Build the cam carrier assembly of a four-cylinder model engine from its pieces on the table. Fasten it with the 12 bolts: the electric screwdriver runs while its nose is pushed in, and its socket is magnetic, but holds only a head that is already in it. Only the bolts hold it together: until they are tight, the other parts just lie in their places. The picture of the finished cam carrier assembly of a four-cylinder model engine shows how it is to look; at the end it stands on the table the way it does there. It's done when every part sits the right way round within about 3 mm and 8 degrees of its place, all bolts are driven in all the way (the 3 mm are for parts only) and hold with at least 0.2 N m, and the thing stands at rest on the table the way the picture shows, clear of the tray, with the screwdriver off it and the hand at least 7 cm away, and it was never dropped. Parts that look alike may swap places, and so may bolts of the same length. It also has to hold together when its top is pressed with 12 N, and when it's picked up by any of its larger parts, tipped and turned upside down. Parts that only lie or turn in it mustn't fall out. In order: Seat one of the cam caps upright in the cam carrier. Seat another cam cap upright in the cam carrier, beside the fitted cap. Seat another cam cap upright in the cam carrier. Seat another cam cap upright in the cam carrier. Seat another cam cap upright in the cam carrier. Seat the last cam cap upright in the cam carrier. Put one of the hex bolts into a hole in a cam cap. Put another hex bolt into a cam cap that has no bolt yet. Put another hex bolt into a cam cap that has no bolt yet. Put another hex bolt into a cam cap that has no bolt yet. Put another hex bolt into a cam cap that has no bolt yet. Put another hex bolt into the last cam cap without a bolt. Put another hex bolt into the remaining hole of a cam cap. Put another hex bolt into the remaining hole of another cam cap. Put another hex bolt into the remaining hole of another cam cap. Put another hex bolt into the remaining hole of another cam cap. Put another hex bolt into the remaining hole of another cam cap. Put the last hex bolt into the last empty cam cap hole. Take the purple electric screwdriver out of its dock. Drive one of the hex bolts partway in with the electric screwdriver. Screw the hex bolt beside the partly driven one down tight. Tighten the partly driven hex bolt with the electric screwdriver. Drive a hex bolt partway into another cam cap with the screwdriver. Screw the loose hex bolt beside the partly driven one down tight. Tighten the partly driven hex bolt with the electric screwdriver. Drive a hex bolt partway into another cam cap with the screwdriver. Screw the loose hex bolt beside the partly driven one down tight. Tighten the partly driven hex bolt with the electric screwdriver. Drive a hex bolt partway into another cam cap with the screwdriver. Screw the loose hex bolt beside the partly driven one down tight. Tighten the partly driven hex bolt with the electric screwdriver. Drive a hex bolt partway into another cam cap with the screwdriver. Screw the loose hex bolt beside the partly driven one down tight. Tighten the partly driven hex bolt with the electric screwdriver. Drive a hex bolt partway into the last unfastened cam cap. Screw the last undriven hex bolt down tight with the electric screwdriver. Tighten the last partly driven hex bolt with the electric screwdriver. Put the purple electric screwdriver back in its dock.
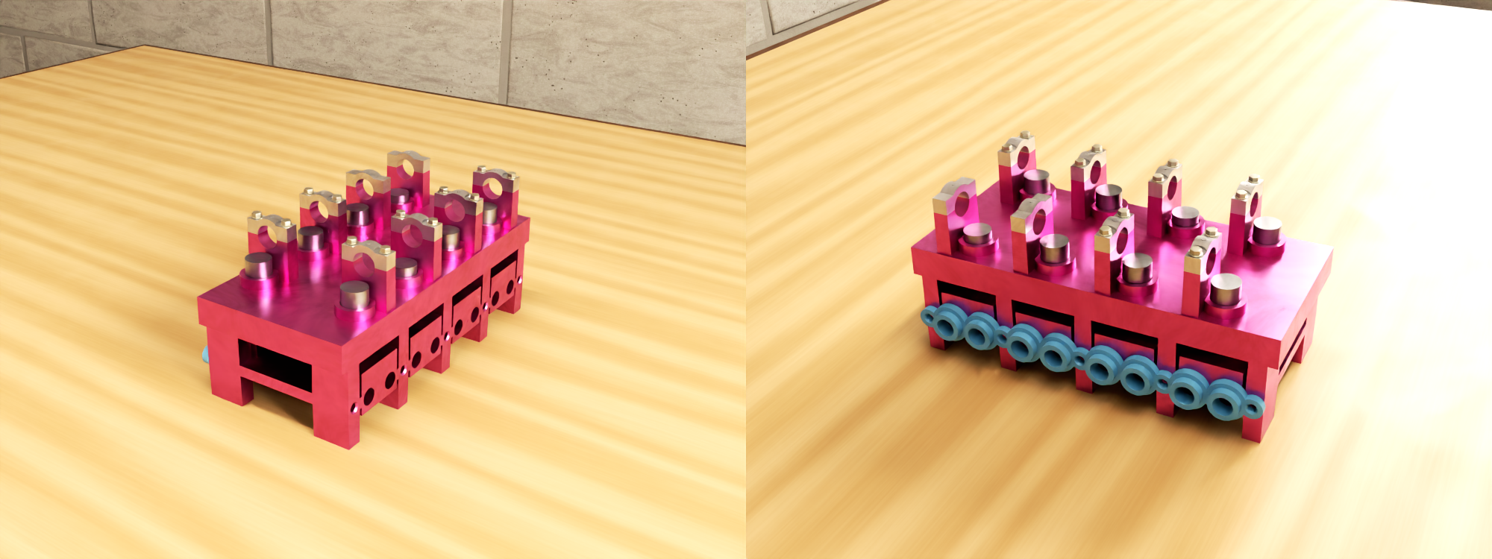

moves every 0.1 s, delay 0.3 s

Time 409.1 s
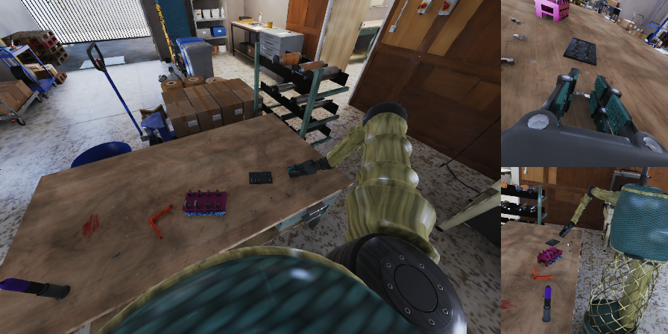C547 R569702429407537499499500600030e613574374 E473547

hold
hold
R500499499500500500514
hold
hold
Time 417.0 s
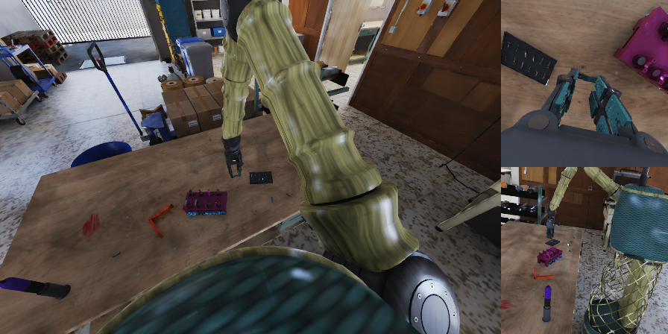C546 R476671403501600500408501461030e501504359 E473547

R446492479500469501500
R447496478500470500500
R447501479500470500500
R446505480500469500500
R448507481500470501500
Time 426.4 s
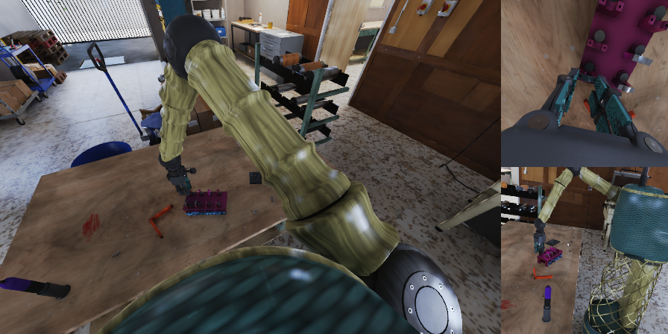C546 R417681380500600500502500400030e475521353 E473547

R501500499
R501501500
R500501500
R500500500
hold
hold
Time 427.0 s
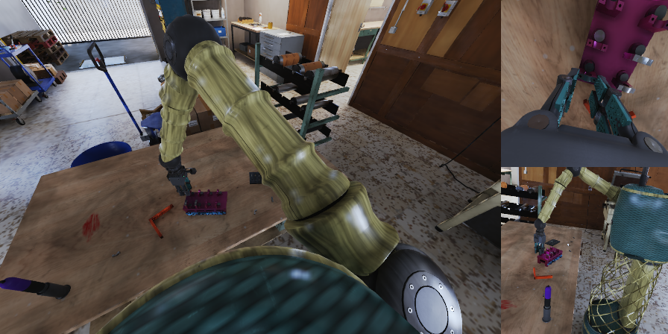C546 R417681380500600500502500400030e475521353 E473547

hold
hold
hold
hold
hold
R500500500500500500514
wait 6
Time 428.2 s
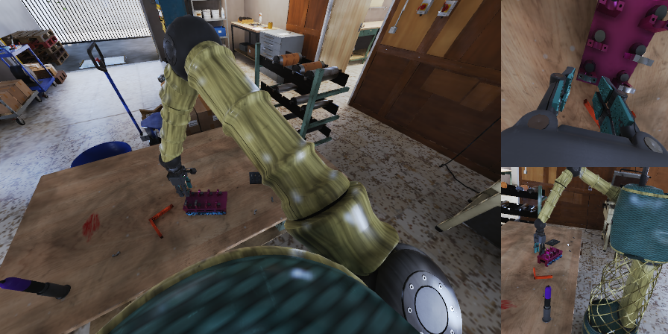C546 R417681380500600500502500400044e475521353 E473547

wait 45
R499499500
R500497500
R501492500
R503485500500503499500
R506479500501506499500
R511475499502510499500
R519473499502514498500
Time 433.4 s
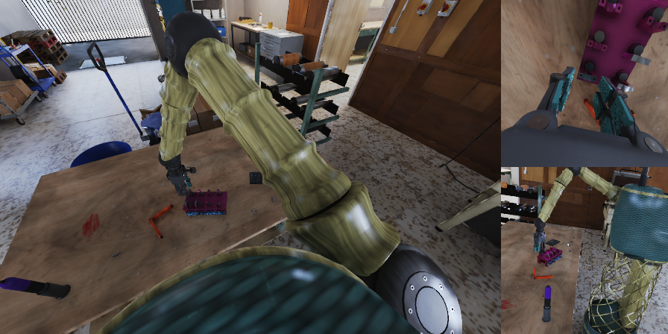C546 R418678381500600500500500400044e476518352 E473547

R529476497503518498500
R538482496504521498500
R546490495504521498500
R552496494503522498500
R556500494503522499500
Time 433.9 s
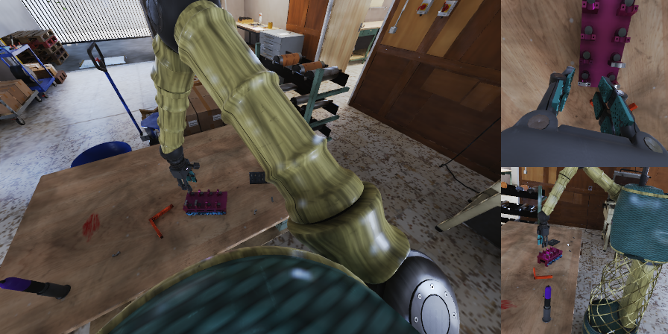C546 R430665380503600505472506404044e477503342 E473547

R556501494502522500500
R554499495502521500500
R555498495501521500500
R556498494501522501500
R556500494501521502500
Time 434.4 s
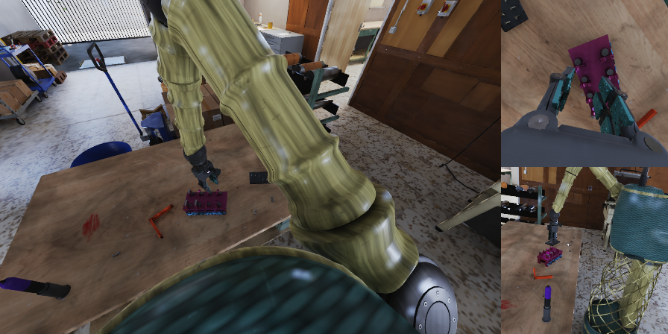C546 R459664377507599508437510423044e480495336 E473547

R556502495500521502500
R553505496499521502500
R549511497499521502500
R543520497499521502500
R536529496498521503500
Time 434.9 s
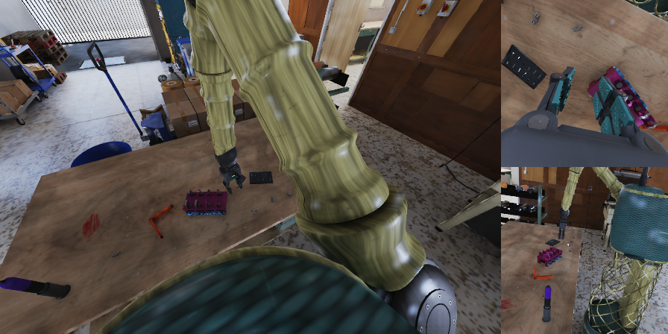C546 R489665374505600506411508454044e493491343 E473547

R529534496497520503500
R522534497498516503500
R515529498499512502500
R510520498499509501500
R506512499499505501500
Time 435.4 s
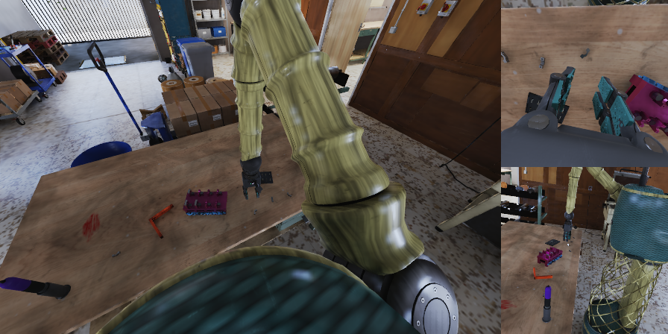C546 R507680372501600501401501489044e508502361 E473547

hold
R501501500500501500500
hold
hold
hold
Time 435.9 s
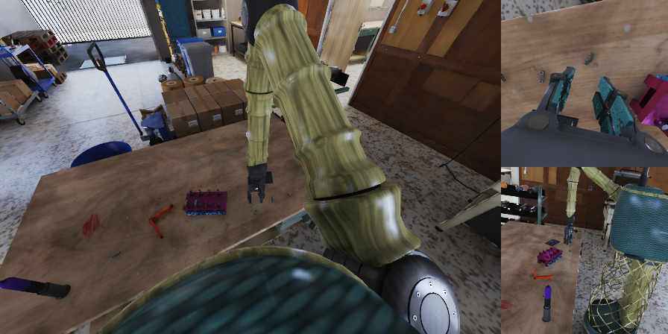C546 R510686372499600500400499498044e512508367 E473547

hold
hold
hold
hold
hold
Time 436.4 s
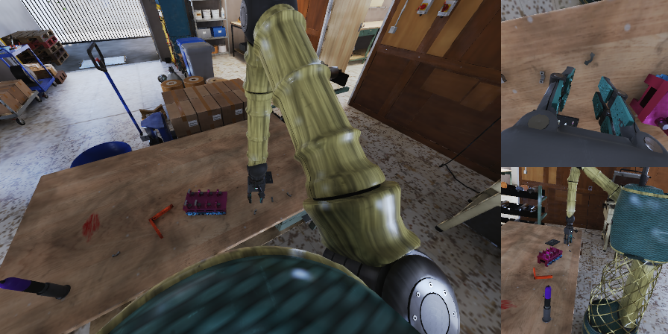C546 R510686372500600500400500498044e512508367 E473547

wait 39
R499501498500504500500
R498502497500509501500
R497503495500516501500
R496505494500522501500
R494507493499530501500
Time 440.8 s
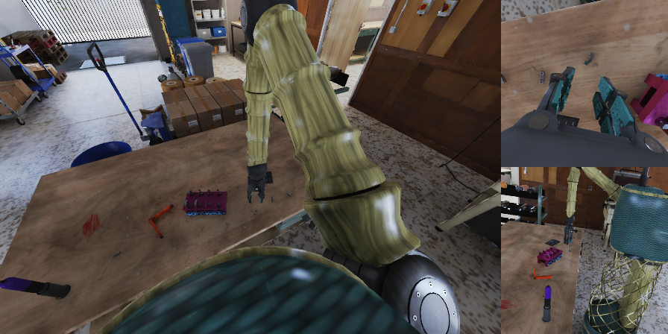C546 R510687371500600500400500502044e513509367 E473547

R493508493499535502500
R494508494500537502500
R495508494500538501500
R495508495500538500500
R495508495499537500500
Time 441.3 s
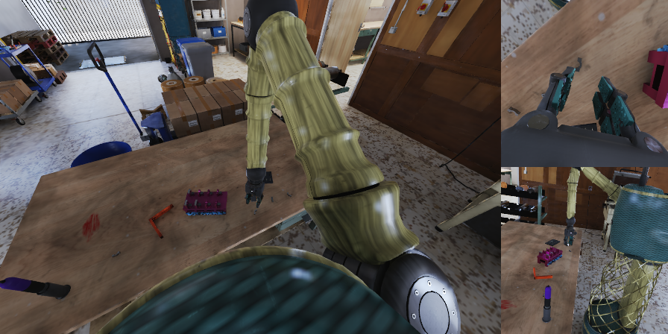C546 R507690368497600500414497551044e516513370 E473547

R496508496499537500500
R497509497499538500500
R499509497499538500500
R499509497499536499500
R501508498499531499500e509510507
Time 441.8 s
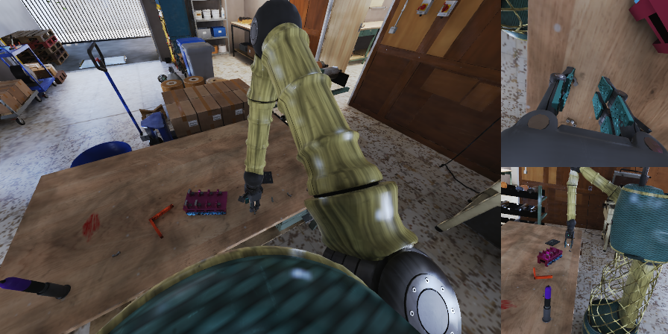C546 R505695366498600501468498595044e519518374 E473547

R500506498500525499500
R500503499500517499500
R500502499500510500500
R500501500500505500500
hold
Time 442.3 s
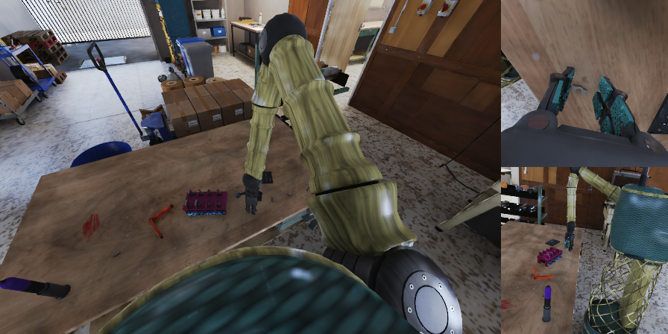C546 R505699365500600501525499597044e524523378 E473547

hold
hold
hold
hold
hold
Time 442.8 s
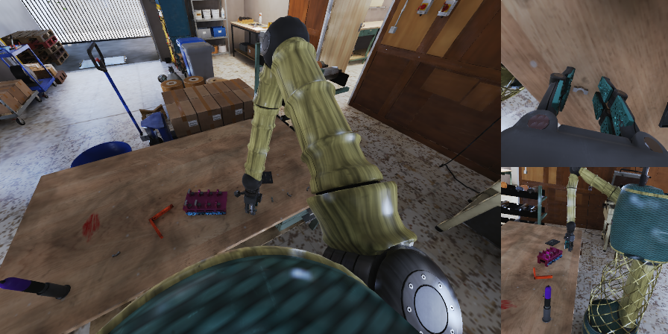C546 R505699365500600501532499595044e525524378 E473547

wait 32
R500500499
R500502499
R500504500
R499506500
R499507499
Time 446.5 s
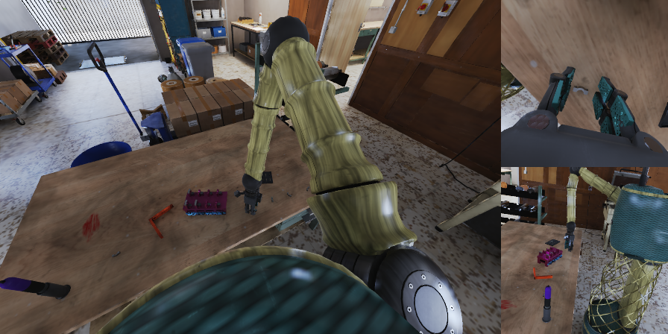C546 R505699365500600501532499595044e525524379 E473547

R500507499
R500507499
R499506499
R499505500
hold
